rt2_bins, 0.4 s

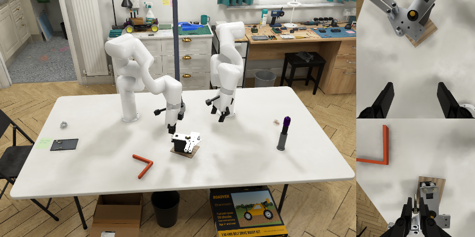R 445 -58 935, 2 -7 -100, -91 42 -5, 13. L 366 205 956, 10 -28 -96, -94 -34 0, 80. Camera 1769 -90 1938, -82 4 -58, 6 100 -2

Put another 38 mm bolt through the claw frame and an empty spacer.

0 133 193 127 171 120 119 255 128 128 128 128 128 128 27
